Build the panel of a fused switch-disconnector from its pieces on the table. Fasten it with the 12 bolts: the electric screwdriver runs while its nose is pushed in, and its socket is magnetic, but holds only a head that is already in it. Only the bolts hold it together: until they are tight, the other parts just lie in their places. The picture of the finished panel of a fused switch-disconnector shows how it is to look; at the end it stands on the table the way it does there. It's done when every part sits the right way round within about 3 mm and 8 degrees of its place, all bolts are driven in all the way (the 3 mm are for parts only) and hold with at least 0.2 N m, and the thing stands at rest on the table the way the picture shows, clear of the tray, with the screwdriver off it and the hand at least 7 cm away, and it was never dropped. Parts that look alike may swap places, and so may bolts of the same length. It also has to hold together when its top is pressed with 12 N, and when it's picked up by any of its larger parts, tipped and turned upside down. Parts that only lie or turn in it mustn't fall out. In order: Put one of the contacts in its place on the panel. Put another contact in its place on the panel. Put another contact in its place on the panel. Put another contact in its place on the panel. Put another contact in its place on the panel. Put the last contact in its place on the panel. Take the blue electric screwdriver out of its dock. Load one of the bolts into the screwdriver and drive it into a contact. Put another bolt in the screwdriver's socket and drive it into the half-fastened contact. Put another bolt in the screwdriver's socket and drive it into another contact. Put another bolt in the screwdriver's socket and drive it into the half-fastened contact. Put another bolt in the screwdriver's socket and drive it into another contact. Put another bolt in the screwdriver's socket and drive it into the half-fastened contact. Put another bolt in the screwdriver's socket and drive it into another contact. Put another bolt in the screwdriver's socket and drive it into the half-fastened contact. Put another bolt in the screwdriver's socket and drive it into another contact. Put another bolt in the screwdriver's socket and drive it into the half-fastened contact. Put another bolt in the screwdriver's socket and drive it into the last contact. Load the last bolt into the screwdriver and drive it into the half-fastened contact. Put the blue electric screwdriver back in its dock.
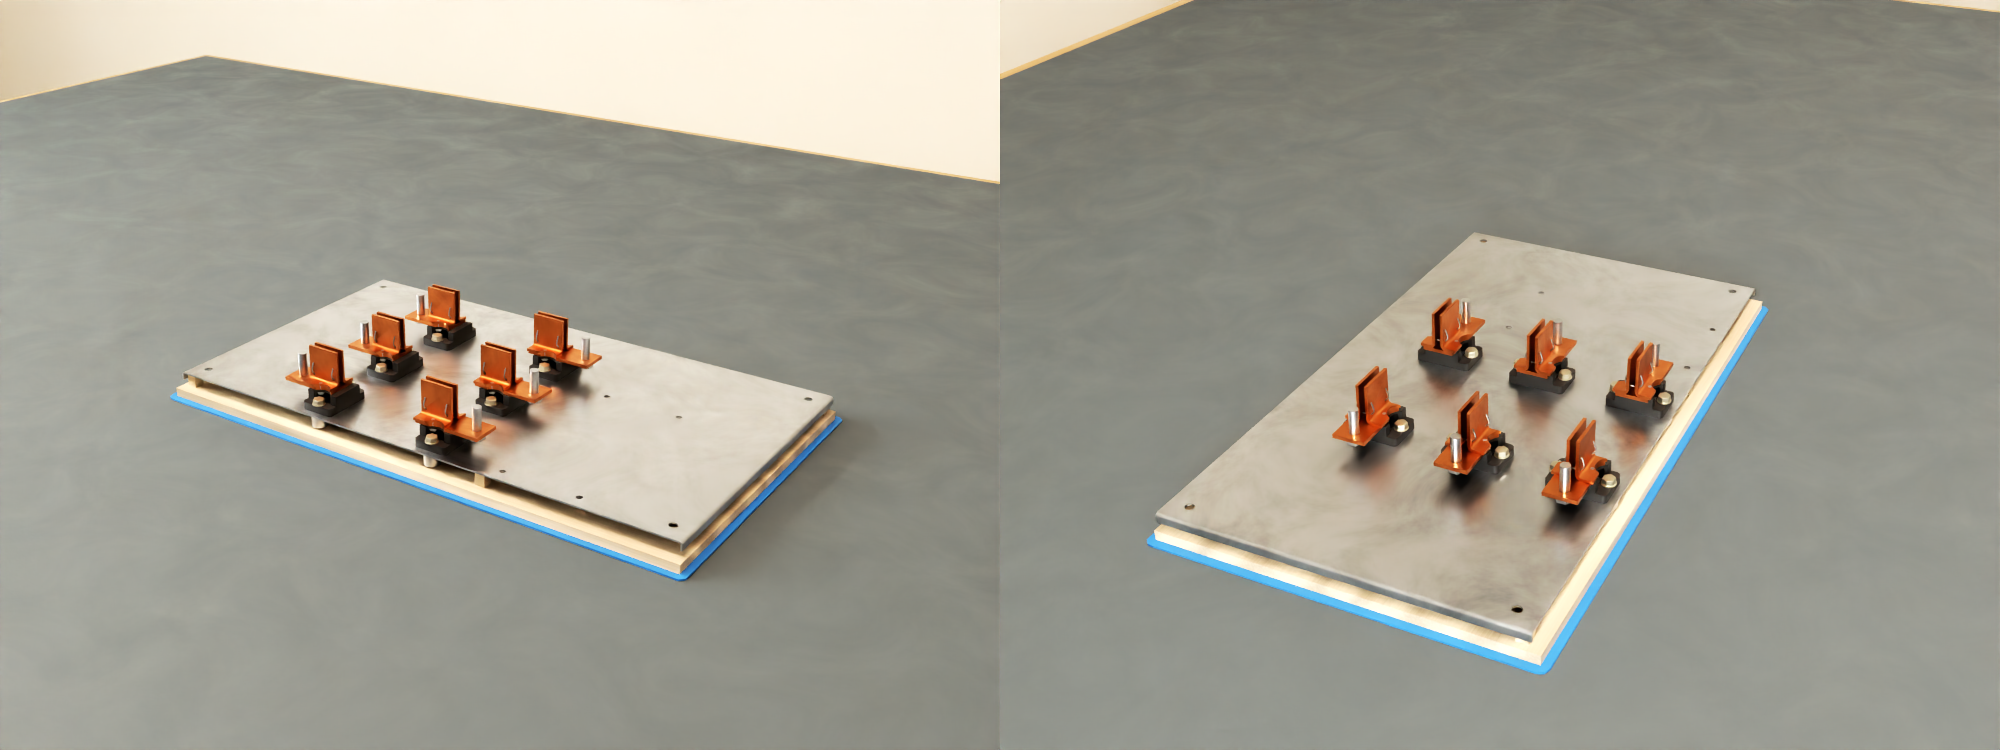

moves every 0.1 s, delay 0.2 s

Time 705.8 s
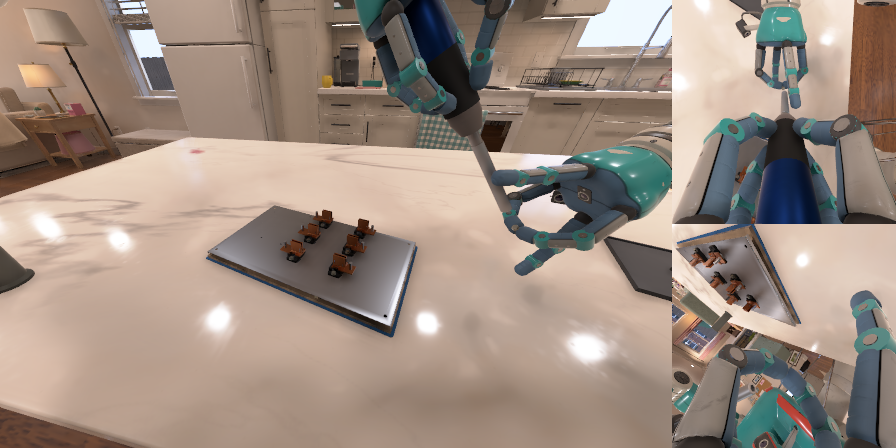C534 R551536302419557490512500401000t500495611i576500622m500506611r417500619e617526241 L527503309558579482555445437023t500520621i517500621m500483622r480500622e427476304

Li461499467
Li461499467
Li461499467
Li461499466r539499468
Li461499466r539499468
Rm500491492 Li461499467m501539467
Li461499467m501539467r539499468
Li461499466r539499468
Li461499466r539499468
Li461499466m501539466r539499468
Li461499466m501539466r539499468
Li461499466r539499468
Li461499467m501539467r539499468
Li461499467m501539467r539499468
Li461499466m501539466r539499468
Li461499466m501539466r539499468
Li461499466m501539466r539499468
Li461499466m501539466r539499468
Li461499466m501539466r539499468
Li461499466m501539466r539499468
Li461499466m501539466r539499468
Li461499466m501539466r539499468
Li461499466m501539466r539499468
Li461499466m501539466r539499468
L500498499i461499466m501539466r539499468
L503501499503504499500i461499466m501539466r539499468
L506505499506508498500i461499466m501539466r539499468
L507506498507509498500i461499466m501539466r539499468
L506505498507509498500i461499466m501539466r539499468
L505503499507509498500i461499466m501539466r539499468
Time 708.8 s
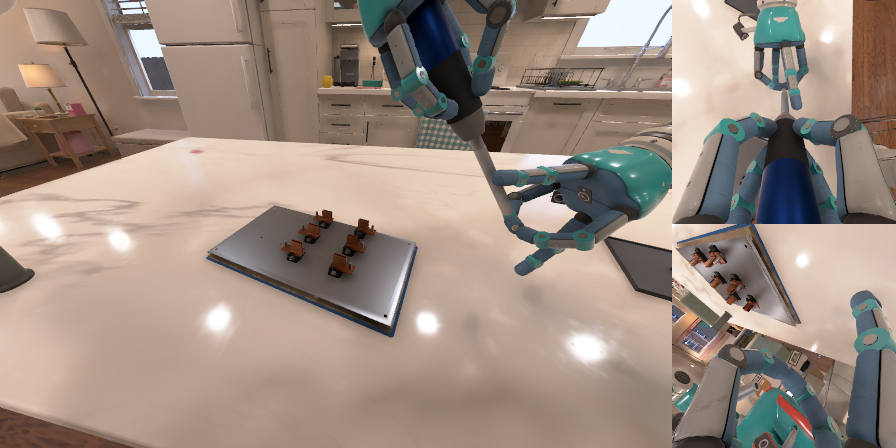C534 R551536302419557490512500401000t500495611i576500622m500506611r417500619e617526241 L529505309559579482549448430023t500520621i517500621m500483622r480500622e429477304

L503502499507509498500i461499466m501539466r539499468
L502500498507510498500i461499466m501539466r539499468
L501499498507509498500i461499466m501539466r539499468
L501498499504505499500i461499466m501539466r539499468
